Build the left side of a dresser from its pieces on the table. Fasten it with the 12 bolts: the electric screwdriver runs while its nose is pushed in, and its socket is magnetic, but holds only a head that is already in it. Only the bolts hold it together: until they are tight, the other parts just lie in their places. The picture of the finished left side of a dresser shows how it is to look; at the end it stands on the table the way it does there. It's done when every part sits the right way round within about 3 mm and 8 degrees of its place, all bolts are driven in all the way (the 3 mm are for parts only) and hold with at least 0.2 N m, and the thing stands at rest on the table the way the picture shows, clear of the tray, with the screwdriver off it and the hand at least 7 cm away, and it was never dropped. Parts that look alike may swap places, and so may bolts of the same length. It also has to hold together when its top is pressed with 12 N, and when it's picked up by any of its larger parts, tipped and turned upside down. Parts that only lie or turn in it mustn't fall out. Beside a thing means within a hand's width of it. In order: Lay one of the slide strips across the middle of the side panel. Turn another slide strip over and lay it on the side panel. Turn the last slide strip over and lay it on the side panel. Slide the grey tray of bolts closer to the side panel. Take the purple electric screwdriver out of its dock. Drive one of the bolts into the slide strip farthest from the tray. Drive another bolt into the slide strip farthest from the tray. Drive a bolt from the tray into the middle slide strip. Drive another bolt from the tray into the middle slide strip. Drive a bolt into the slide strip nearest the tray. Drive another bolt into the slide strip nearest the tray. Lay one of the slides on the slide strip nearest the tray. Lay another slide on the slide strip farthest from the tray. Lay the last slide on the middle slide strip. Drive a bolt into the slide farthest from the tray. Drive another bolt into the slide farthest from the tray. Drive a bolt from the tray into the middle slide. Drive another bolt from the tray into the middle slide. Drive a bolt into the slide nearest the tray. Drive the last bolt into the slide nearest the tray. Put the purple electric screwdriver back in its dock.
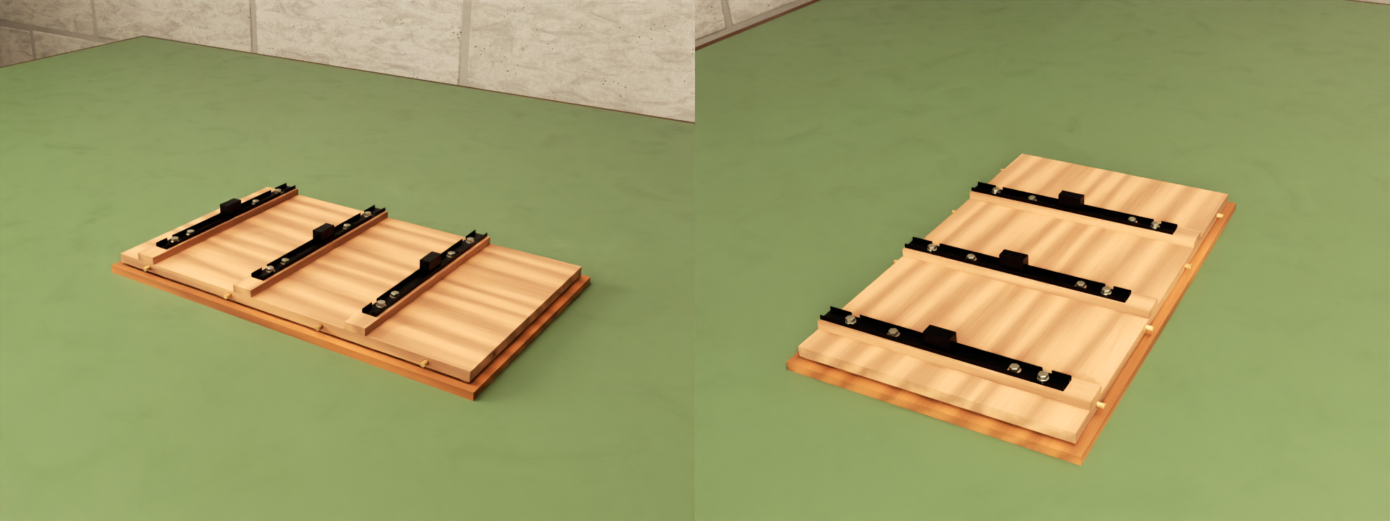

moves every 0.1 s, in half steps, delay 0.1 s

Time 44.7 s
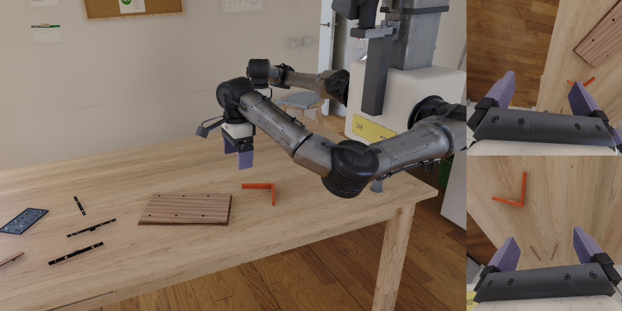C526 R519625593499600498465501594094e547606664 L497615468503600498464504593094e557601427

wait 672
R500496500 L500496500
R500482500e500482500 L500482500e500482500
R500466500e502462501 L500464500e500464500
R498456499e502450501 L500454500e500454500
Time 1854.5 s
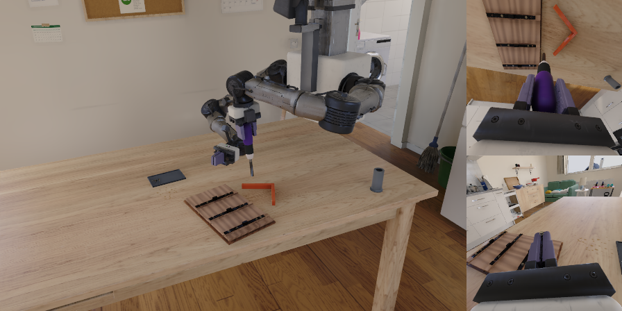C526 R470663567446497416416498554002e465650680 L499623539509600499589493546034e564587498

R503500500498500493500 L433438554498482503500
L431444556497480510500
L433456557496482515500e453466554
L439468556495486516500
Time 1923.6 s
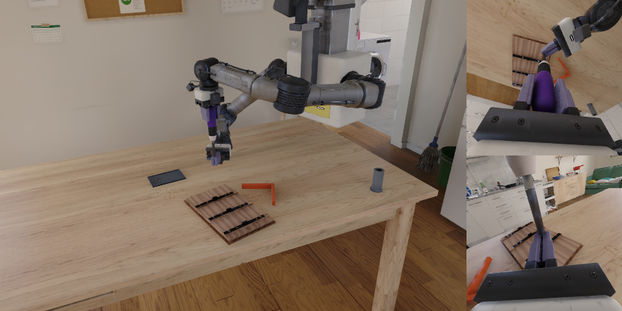C526 R471664567486499401401502514002e477661694 L470621566498600495579504561034e538586524

L498498499
L498496499
hold
hold
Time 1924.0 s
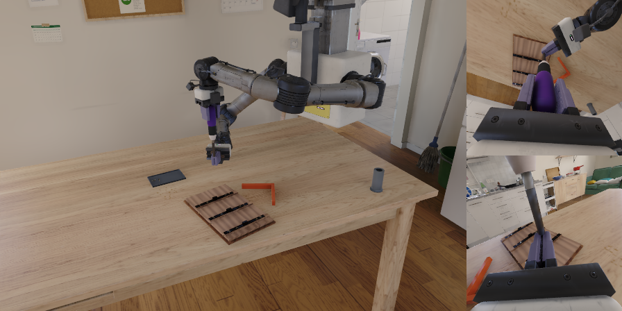C526 R471663567486498401401502514002e477661694 L470620566498600496579504561034e538586524

hold
hold
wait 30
R500498500499500502514
R500498500499500502511 L500500500
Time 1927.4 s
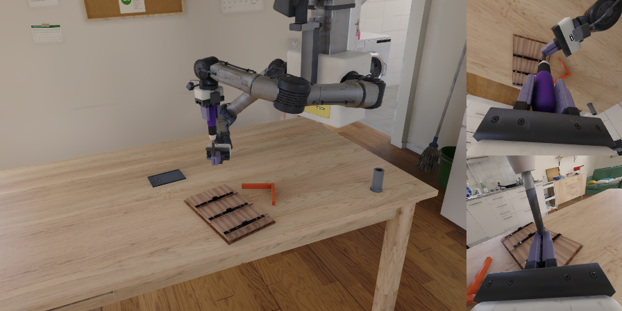C526 R471664567486498401401502514002e477661694 L470620566498600496579504561034e538586524

hold
hold
hold
L500496500
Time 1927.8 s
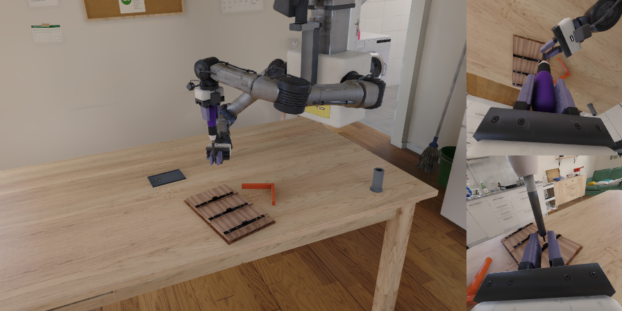C526 R471663567486498401401501514013e477661694 L470620566498600496579504561034e538586524

hold
hold
L500496500
L500492500
L500484500
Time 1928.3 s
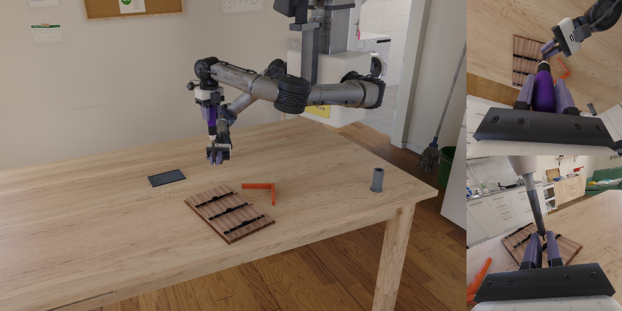C526 R471663567486498401401501514013e477661694 L470620566498600496579504561034e538586524

L502478497
L505476491
L514486478
R498500499500500500515 L525502464
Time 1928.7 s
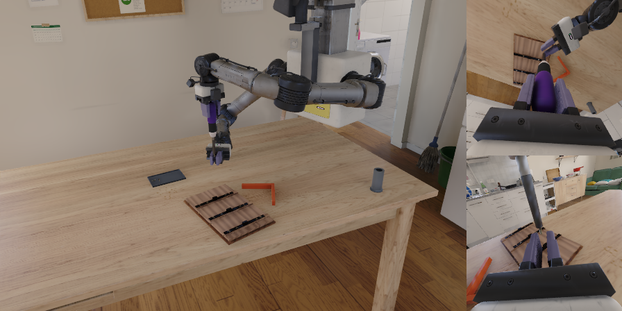C526 R471663567486498401401501514013e477661694 L471616565498600496579504561034e540584523

R500500497500498503500 L538524448
R499500494501496508500 L546540437e549522437
R498500493502494517500 L550552430
R496500489502492524500 L549554427
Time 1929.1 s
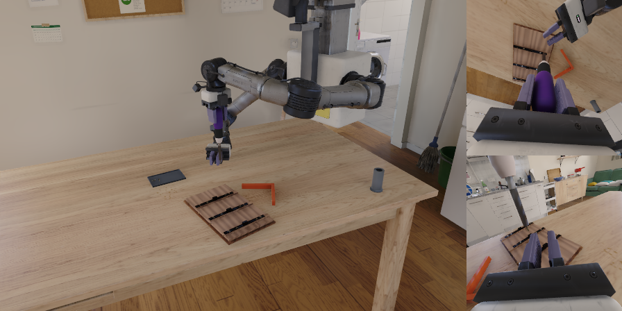C526 R471664566488498401401497512024e476660693 L480622553497600496579505561034e550589510

R491500488501490531500 L551554428
R493504487503488535500 L552554429
R493502487503488535500 L553550432e564526451
R490502487503490535500e490490487 L548546438
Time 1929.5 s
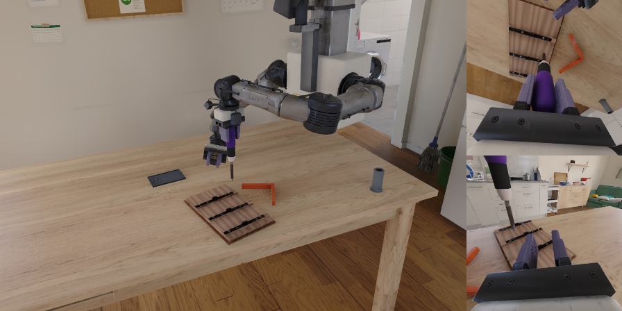C526 R469664564497498400404474504028e473659691 L491634538497600496579505561034e563596497

R489504489503490535500 L537540453
R490506490506488535500 L525532468
R487514490509488535500 L512526484
R483512492509488535500 L505512496
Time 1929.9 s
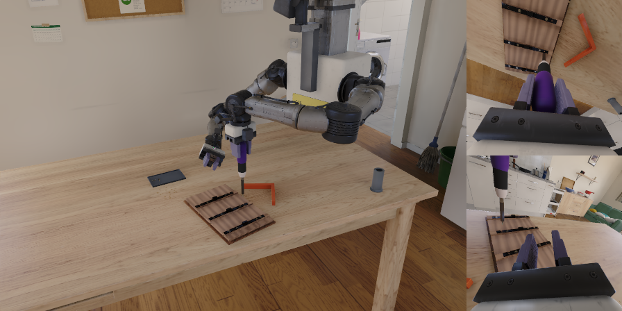C526 R467665561505501400414450495028e471656688 L498643529498600496579504561034e571600492

R483516492510488533500
R484518495511488534500
R484518495511490534500
R484520495511490534500
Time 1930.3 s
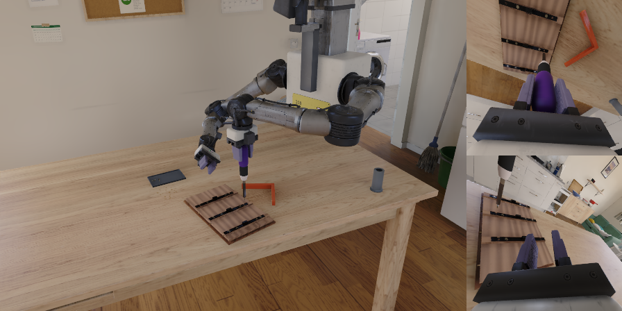C526 R463668560513511401430430483028e467651685 L498644529498600496579504561034e571600492

R482520496513490533500
R481520498514488534500
R476516499515490532500
R470516499517490531500
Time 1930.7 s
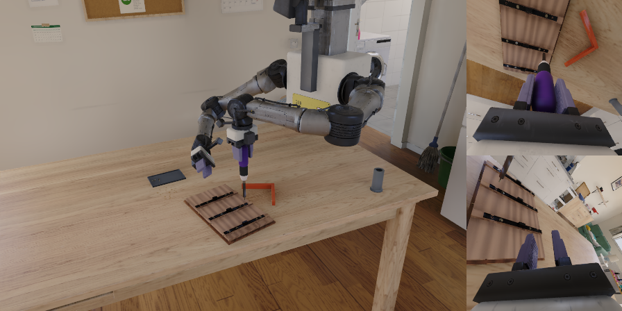C526 R459672559516524404452417471028e462644682 L498644529498600496579504561034e571600492

R468514503518490532500
R465516506519490530500
R464512507519492530500
R465512506521492532500
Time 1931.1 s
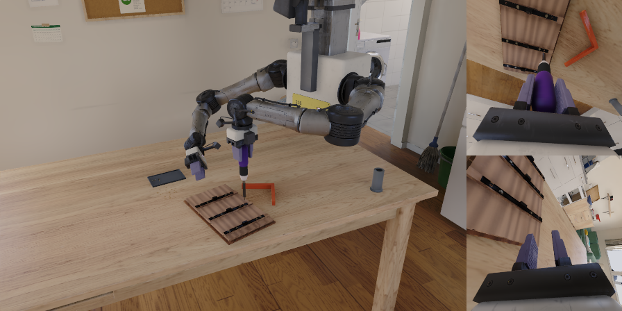C526 R451675560515540410474414457028e458634679 L498644529498600496579504561034e571600492

R464512507521492532500e485456483
R460514509519492530500
R459514514522494530500 L500500500501500498500
R454512517524494528500
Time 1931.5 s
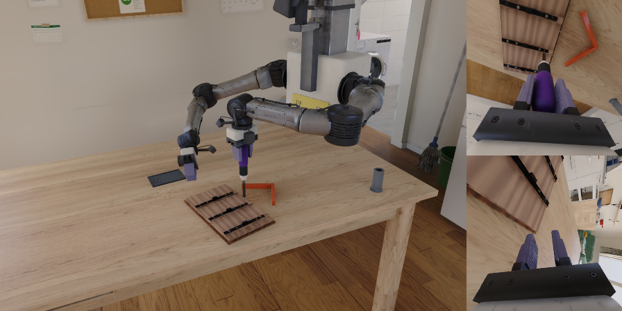C526 R443678562509556418497417444028e455625676 L498644529498600496579504561034e571600492

R450510519525494527500
R449514524526496528500
R449512524526498528500
R446512524526496528500
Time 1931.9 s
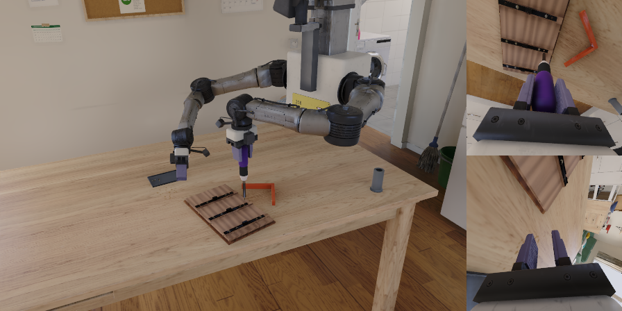C526 R433680566499571430515431430028e453618673 L498644529498600496579504561034e571600492

R444510523526496525500
R445512525526498525500
R443510531528500526500e496474482
R439512536529500525500
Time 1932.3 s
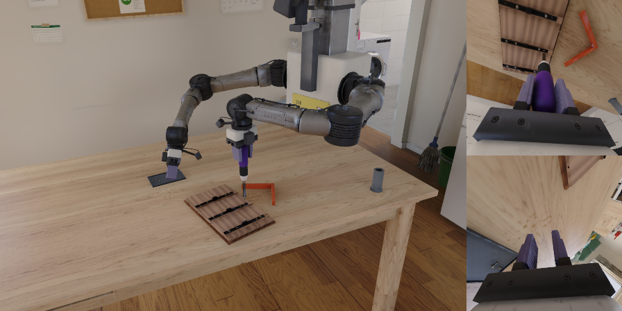C526 R421682572485582444529450418028e453614669 L498644529498600496579504561034e571600492

R436510539530502523500
R438512541530504523500
R441510540530504523500
R444510540528502522500
